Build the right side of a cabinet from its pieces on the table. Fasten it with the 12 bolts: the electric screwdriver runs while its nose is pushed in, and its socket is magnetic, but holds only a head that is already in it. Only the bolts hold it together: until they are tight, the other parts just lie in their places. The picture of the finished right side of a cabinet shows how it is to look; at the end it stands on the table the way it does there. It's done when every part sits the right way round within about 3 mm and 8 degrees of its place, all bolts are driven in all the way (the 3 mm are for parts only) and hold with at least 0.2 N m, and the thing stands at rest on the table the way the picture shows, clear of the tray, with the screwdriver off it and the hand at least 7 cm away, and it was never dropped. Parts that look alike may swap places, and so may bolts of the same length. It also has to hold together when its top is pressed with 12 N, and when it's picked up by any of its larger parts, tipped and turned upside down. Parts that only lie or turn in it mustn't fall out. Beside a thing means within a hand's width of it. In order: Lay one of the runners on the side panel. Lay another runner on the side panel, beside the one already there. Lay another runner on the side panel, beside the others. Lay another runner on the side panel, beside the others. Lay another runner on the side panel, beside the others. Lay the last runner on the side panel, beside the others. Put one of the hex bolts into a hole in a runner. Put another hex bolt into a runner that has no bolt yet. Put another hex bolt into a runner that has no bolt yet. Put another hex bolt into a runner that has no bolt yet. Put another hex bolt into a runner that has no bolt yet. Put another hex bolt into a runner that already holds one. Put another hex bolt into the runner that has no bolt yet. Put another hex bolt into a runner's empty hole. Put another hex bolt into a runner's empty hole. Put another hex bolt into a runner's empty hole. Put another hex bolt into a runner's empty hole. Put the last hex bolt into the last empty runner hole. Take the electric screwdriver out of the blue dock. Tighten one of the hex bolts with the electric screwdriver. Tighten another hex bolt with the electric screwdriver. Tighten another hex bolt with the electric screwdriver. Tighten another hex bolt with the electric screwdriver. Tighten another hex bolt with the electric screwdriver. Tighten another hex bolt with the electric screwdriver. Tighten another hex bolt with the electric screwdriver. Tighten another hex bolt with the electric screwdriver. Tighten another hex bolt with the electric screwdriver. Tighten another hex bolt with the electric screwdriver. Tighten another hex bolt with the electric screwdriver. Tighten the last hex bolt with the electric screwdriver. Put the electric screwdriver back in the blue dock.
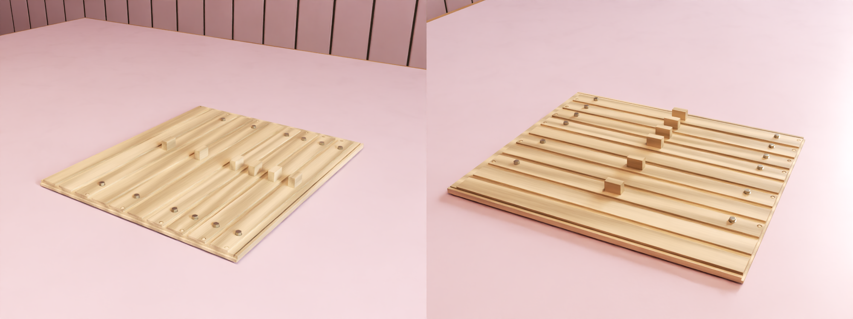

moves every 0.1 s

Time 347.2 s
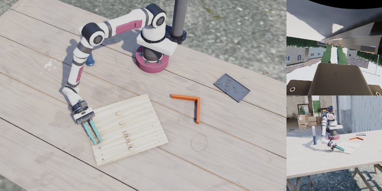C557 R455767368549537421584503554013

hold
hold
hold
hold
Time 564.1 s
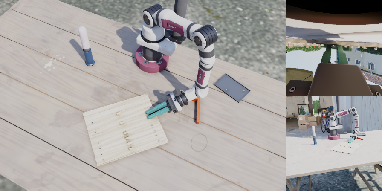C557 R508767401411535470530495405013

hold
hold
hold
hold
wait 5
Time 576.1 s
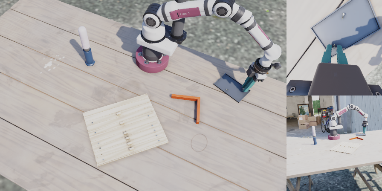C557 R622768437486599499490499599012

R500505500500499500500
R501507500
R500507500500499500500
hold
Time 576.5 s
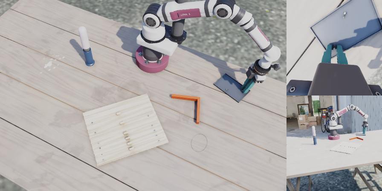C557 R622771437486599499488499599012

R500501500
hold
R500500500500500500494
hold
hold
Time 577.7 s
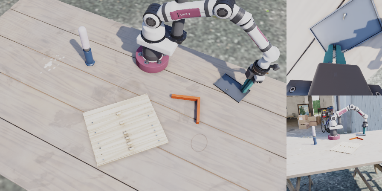C557 R621771437486599499488499599006

R496501500500500500506
hold
hold
R500500500
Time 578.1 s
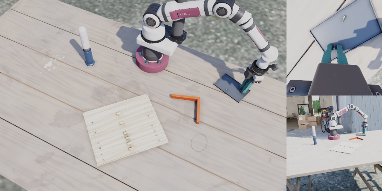C557 R620771437486599499488499599012

hold
hold
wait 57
R502498501
R504496501
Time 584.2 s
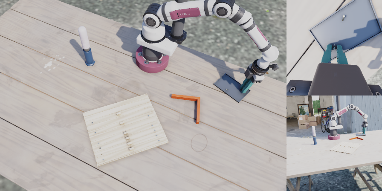C557 R621770437486599499488499599012

R504498500
R502503500
R501504500
hold
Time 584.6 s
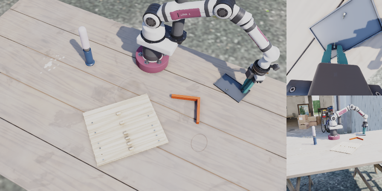C557 R622771437486599499488499599012

hold
R500500500500501500488
hold
hold
hold
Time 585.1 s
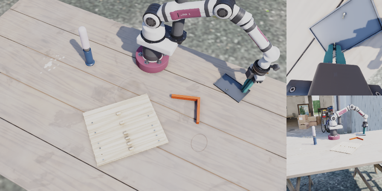C557 R622771437486599499489499599006

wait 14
R500498500
R499491500500499500500
R495485497500496501500
R486481490499489503500
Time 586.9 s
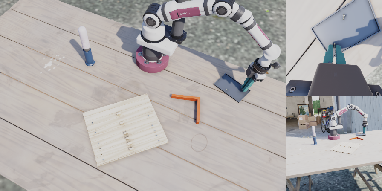C557 R621767436486599498486500599006

R477480484499481505500
R468485479499474508500
R462491477499470510500
R459495478500469511500
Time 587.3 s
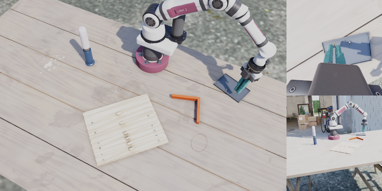C557 R608761428479597490452498587006

R459497478502469513500
R459497478503469514500
R459497479503469515500
R458497481504469516500
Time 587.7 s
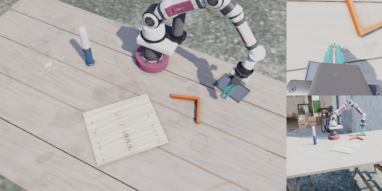C557 R590759419467593481419483556006

R458498483506471516500
R458497485507472517500
R458497486508472518500
R458498488509473519500
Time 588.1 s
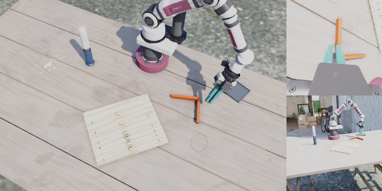C557 R572758413456586474410458514006

R458499490510473519500
R458499491511474520500
R458498492513476520500
R458498494514477521500
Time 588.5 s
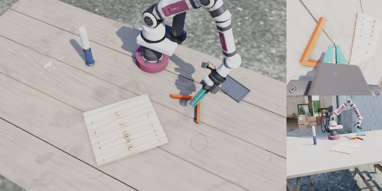C557 R553758409444577468429436472006

R459498497514477521500
R460499498516478521500
R461499499517480522500
R461499501518481522500
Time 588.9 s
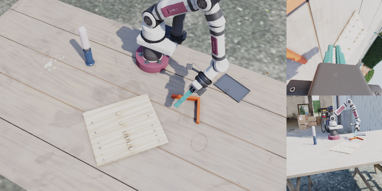C557 R536757408433565465465430437006

R462498503519481522500
R464497504520482522500
R465497504520484522500
R466499505521486522500
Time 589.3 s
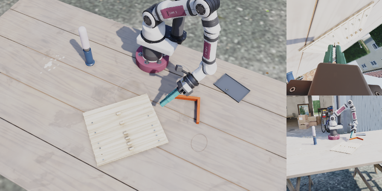C557 R520756409424553463505448415006

R467501507522487521500
R469504508523488521500
R472509508521489519500
R479515507516492514500
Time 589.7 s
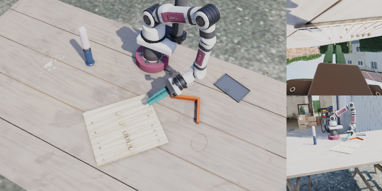C557 R506758412416540464533484407006

R486517505511496509500
R494514502506498504500
R499510500
R500507500500500500500
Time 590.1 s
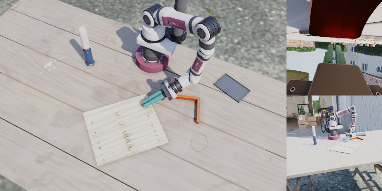C557 R503764413414537464538497407006

R500505500
R501503500
hold
R500500500
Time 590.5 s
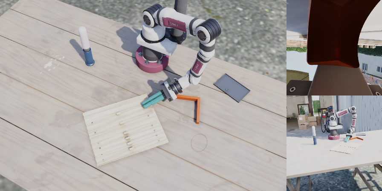C557 R503766413414537464537497407006

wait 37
R501501500
R501501500500499500500
hold
R500501501
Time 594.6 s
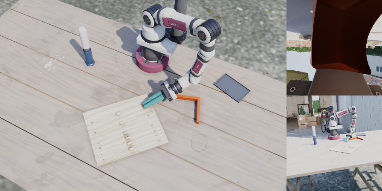C557 R503766413414537463538497408006

hold
R500501500
R500502499
hold
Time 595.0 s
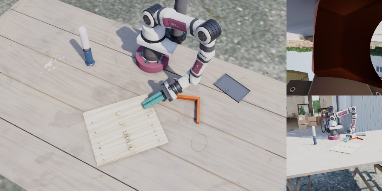C557 R503767413414537464538497408006

R500500500
hold
hold
hold
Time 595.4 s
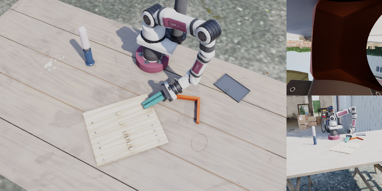C557 R503767413414537463538497408006

hold
hold
hold
hold
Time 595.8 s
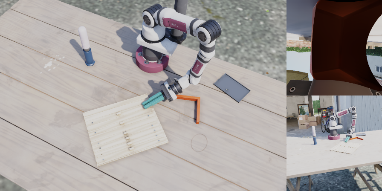C557 R503767413414537463538497408006

hold
R500501500
hold
R500501501
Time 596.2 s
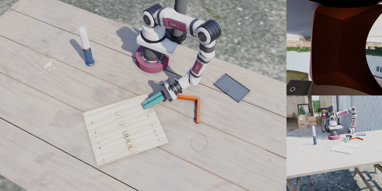C557 R503767413414537463538497408006

R501501501
R501501500
R500501500500500500515
R500501500500500500507
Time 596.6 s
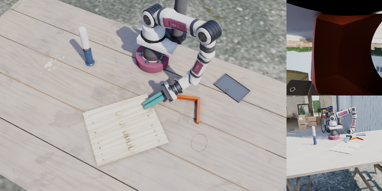C557 R503767413414537463538497408010

hold
hold
hold
hold
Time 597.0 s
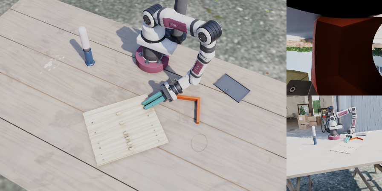C557 R503768413414536463538497408013

hold
hold
hold
hold
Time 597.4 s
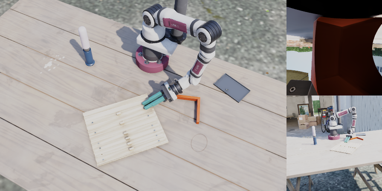C557 R503768413414536463538497408013

hold
hold
hold
hold
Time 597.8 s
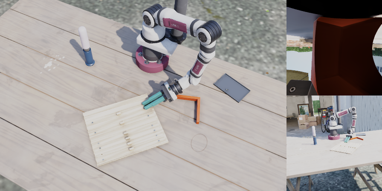C557 R503768413414536463538497408013

hold
hold
hold
hold
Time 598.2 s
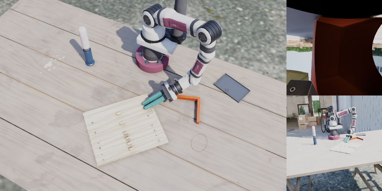C557 R503768413414536463538497408013

hold
hold
hold
hold
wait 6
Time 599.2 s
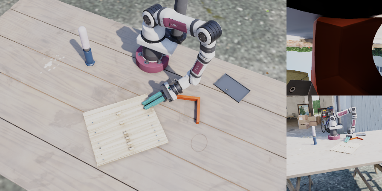C557 R503768413414536463538497408013

hold
hold
hold
hold
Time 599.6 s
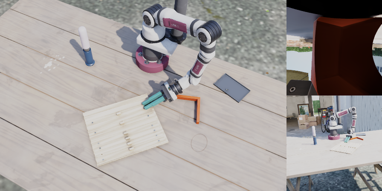C557 R503768413414536463538497408013

hold
hold
hold
hold
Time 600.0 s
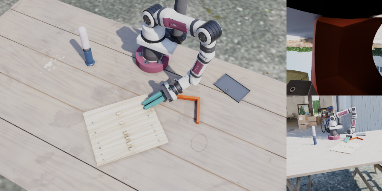C557 R503768413414536463538497408013

hold
hold
hold
hold
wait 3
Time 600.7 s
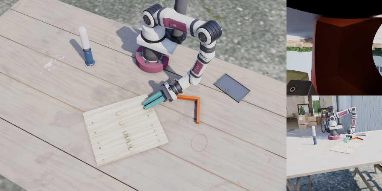C557 R503768413414536463538497408013

hold
hold
hold
hold
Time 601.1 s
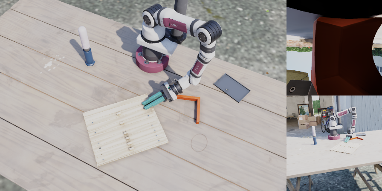C557 R503768413414536463538497408013

hold
hold
R500497500
R500490500
R505483499500500497500
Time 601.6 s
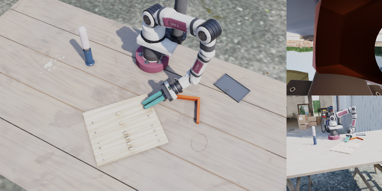C557 R503766413414537463538497408013

R515480497499500491500
R527482496499500485500
R539488497499500480500
R547494498499500477500
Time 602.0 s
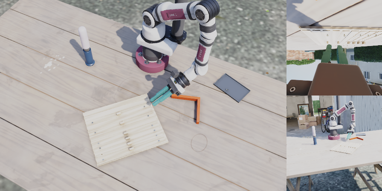C557 R512758412422550463537490408013

R550497501500501476500
R550499503501502477503
R551501505502502478500
R551502507503503479500
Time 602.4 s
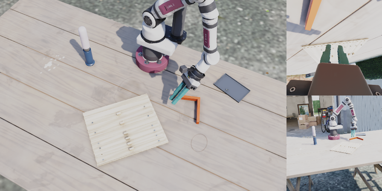C557 R536757413446576464529477407016

R551503508504503480496
R552503510505503481500
R551503512506503481500
R551503515506503481500
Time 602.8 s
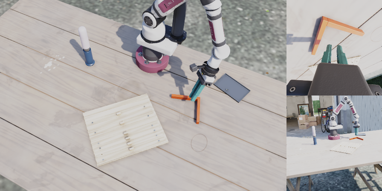C557 R558758418468590472518476404012

R550502518507504482500
R549502520508504483500
R548503520508504483500
R547504521509504484500
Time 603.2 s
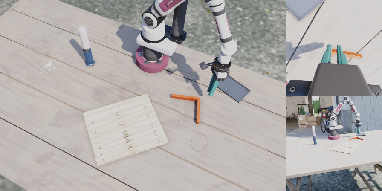C557 R577758425487597481508482402012

R546506523510504485500
R543509523509503485500
R539513522509503486500
R529517517508503490500
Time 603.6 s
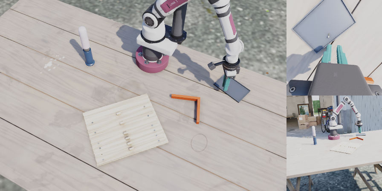C557 R598763436509599495499495400012

R517518510505501494500
R507515504502500497500
hold
hold
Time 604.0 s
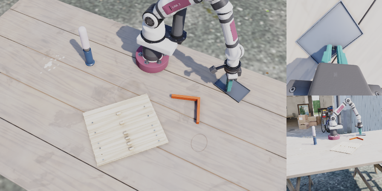C557 R602768438514599499498499400012

hold
hold
hold
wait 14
R500501501
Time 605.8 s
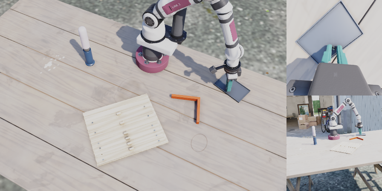C557 R602768438514599499498499400012

R500503501
R501505500
R501505500
R500505501
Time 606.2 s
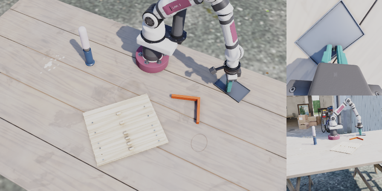C557 R602770438514599499498499400012

hold
hold
hold
R500500500500500500494
hold
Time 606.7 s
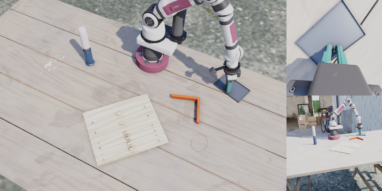C557 R602771439514599499498499400007

hold
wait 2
R502500501
R504499502
R505499503
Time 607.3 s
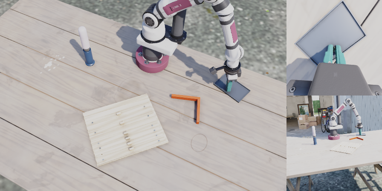C557 R603771439514599499498499400006

R505500503500500500506
hold
hold
hold
